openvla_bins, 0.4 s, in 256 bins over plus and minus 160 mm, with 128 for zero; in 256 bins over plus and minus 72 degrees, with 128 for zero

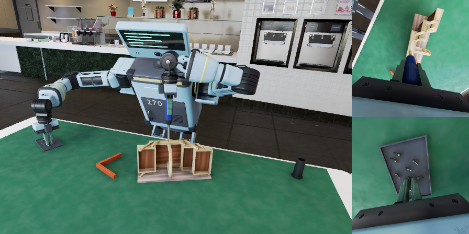R -673 136 1227, -3 92 38, 70 -25 67, 8. L -28 -28 972, -3 93 38, 12 38 -92, 28. Base. Camera 1386, 3 -93 -38

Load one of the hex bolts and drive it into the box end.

128 128 128 128 128 128 0 128 134 130 128 128 128 1 128 128 128
